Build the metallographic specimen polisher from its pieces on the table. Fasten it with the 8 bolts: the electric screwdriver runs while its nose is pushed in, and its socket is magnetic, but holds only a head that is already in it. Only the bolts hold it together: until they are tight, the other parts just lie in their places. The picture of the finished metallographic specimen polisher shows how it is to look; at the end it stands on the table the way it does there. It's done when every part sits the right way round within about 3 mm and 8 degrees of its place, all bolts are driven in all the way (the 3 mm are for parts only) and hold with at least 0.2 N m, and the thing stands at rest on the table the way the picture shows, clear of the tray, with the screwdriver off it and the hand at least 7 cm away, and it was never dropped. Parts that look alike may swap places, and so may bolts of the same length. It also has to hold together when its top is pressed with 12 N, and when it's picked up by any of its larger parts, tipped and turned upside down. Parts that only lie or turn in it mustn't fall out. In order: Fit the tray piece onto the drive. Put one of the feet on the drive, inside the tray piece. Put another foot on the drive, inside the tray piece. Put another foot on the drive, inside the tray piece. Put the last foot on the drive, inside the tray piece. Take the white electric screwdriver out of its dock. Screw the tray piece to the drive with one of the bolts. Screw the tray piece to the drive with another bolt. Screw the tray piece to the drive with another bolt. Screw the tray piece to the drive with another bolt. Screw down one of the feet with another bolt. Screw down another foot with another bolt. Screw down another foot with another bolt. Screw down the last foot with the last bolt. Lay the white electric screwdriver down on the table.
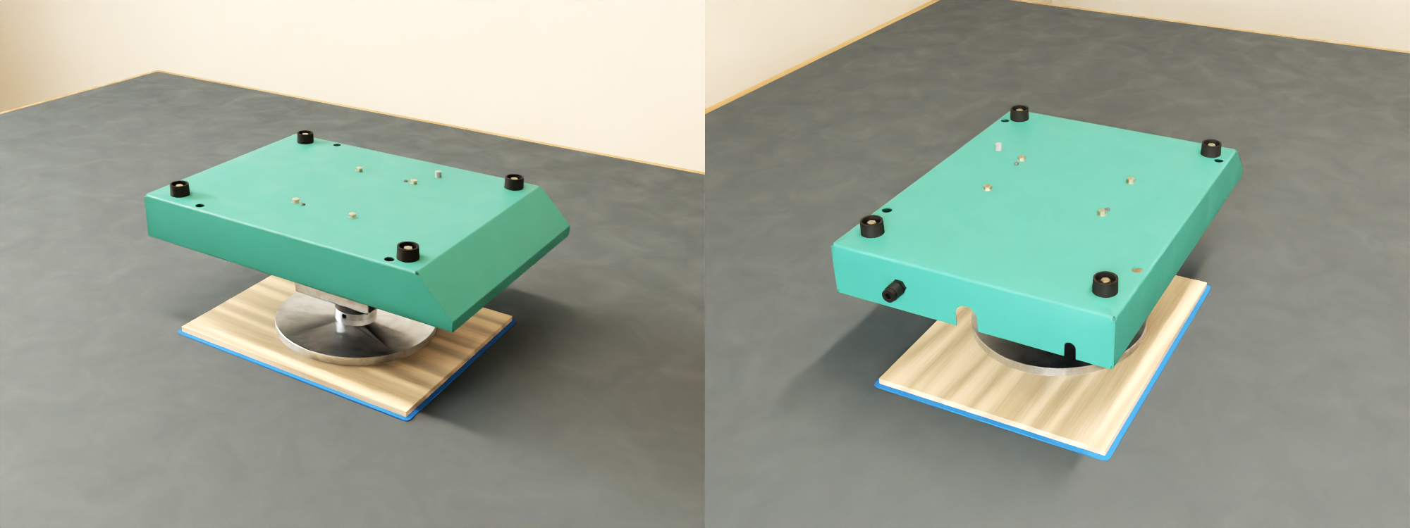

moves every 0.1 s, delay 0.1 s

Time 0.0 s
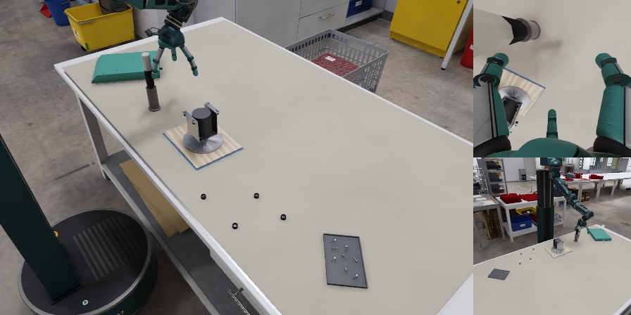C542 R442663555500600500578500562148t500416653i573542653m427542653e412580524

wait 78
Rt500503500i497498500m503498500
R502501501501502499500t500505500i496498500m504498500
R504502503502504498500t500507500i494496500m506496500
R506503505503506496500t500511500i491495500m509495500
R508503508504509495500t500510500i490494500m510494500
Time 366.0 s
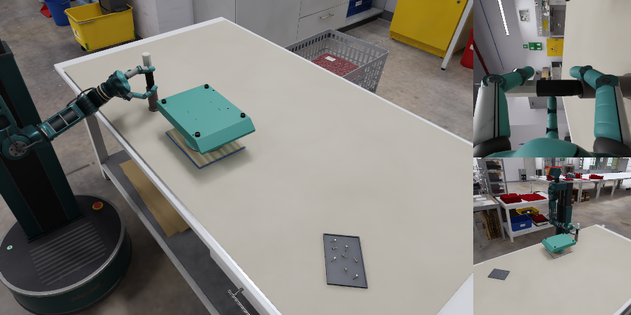C542 R420668547580503560467587538069t500457653i537521653m463521653e323684471

Rt500510500i490494500
Rt500505500i495497500m505497500
Rt500505500i496498500m504498500
Rm504498500
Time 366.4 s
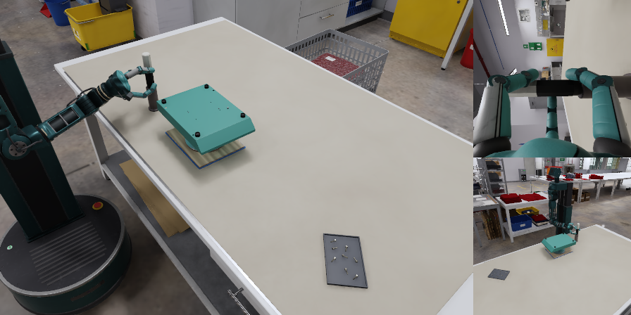C542 R420668547580503560468587538053t500466652i529517653m468518652e323684471

Rt500504499i494497498m504498499
Rt500511496i484491494m514492495
Rt500500501i499500500m500500501
Rt500502501i498499501m498501501
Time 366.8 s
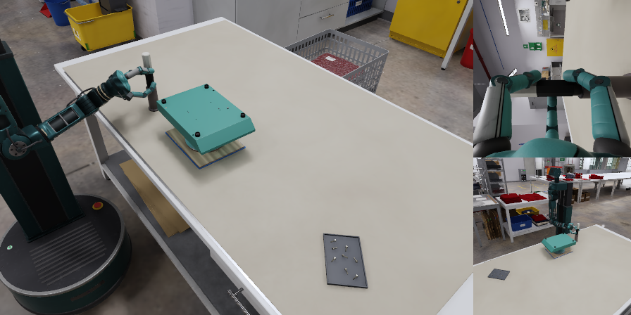C542 R420668547580503560468587538040t500472651i524514651m475515651e323684471

Rt500496501
Ri497498500
Rt500501500i499500500
Rt500515495i483490492m517490493
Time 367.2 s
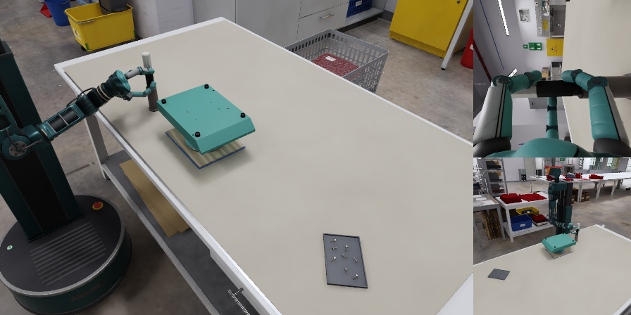C542 R420668547580503560468587538042t500470652i523513652m473516652e323684471

Rt500527488i469482481m532482482
Rt500530483i462478471m539478473
Rt500522487i465480473m540477472
R499499501t500516492i471484478m543475469
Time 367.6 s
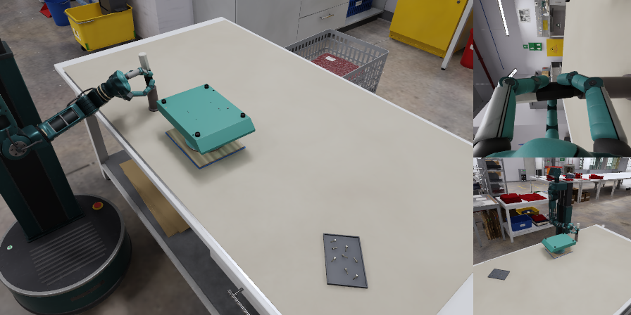C542 R420668547580503560468587538022t500487646i514508648m474515651e323684471

Ri473486480m543476469
Rt500514493i473486480
Rt500513493i473487481m540477473
Rt500511494i475489483m539478475
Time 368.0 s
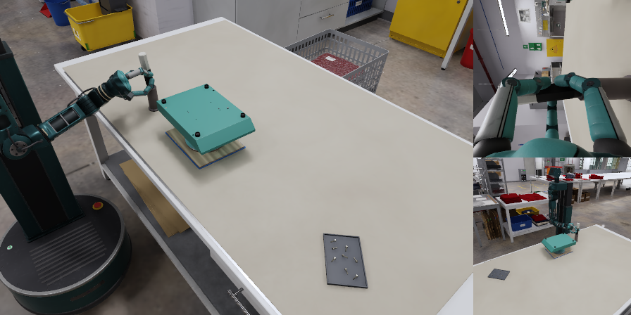C542 R421668547580503560468587538020t500489646i512507648m474515651e323684471

Rt499509495i476491484m537479476
Rt499508496i478493486m536480478
Rt499506497i479494488m534482480
Rt499505498i480496489m533482481
Rt499505498i480497490m533483481
Rt499504498i481498490m532483482
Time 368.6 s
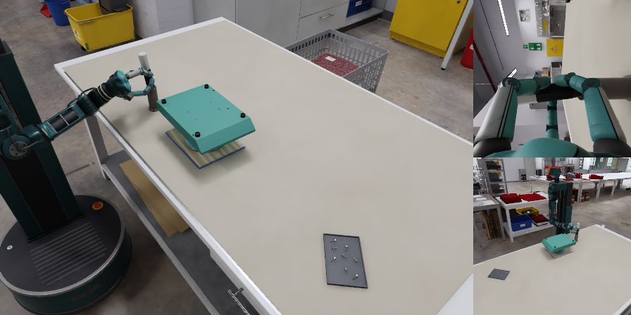C542 R420668547580503560468587538021t500488647i512507648m474515652e323684471

Rt499503499i482499491m531484483
Rt499502499i483500492m530485484
Rt499501500i483501493m529485485
Rt499500500i484502493m528485485
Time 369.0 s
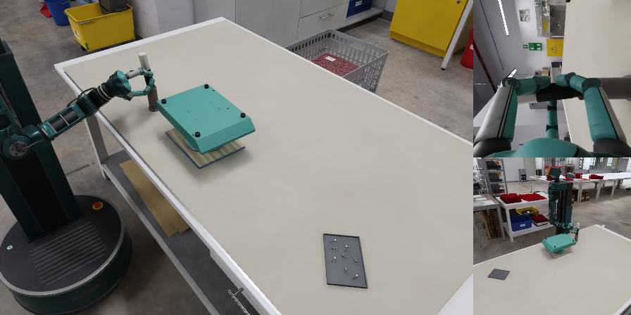C542 R420668547580503560468587538022t500487647i513507649m474515652e323684471

Rt499500500i484502494m528486485
Rt499499500i485503494m528486485
Rt499500501i484503494m528486485
Rt499501500i483502493m531484482
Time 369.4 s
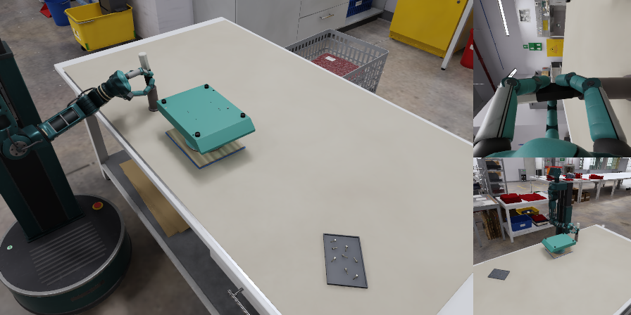C542 R420668547580503560468587538023t500486648i513508649m474515652e323684471

Rt499502499i482502492m532483481
Rt498501499i483502493m529485484
Rt498500500i484502494m528486485
Rt498501500i483502494m529486484
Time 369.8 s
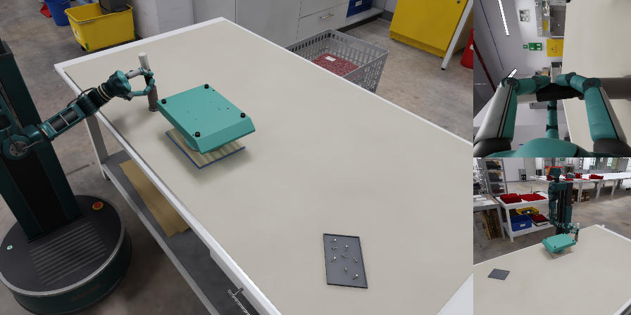C542 R420668547580503560468587538023t500486648i513508649m475515651e323684471

Rt499502499i484500493m531485482
R498500501t499501499i492499497m516492493
Rt500500499i499500500m500500501
Rt500499500i501500500m499500500
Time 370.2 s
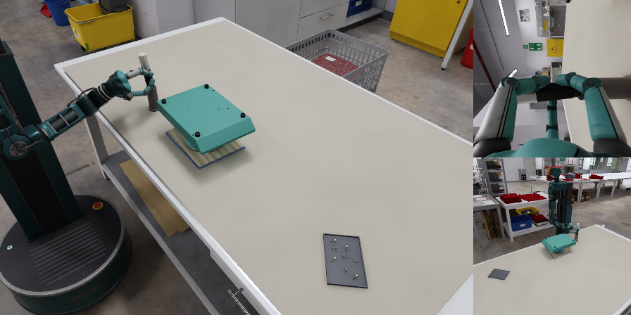C542 R420668547580503560468587538023t500486648i514508649m474515651e323684471

Rt500498500i502501500m499500500
R498500501t500497500m500500499
Rt500496501i503502500m499501500
Rt500488503i510506502m495503500
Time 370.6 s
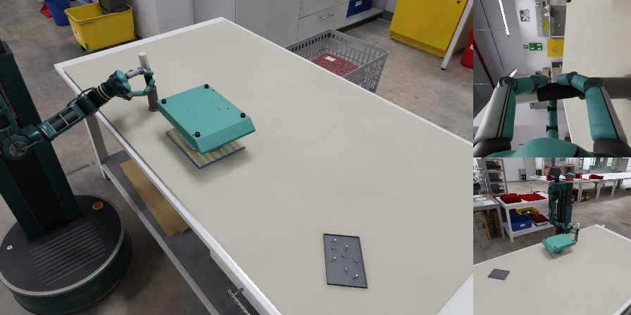C542 R420667547580503560468587538029t500483648i516509650m471516652e323684471

Rt500488503i513508502m494503500
Rt500490502i514508502m497502500
Rt500494501m500500501
Rt500491501i507504501m496502500
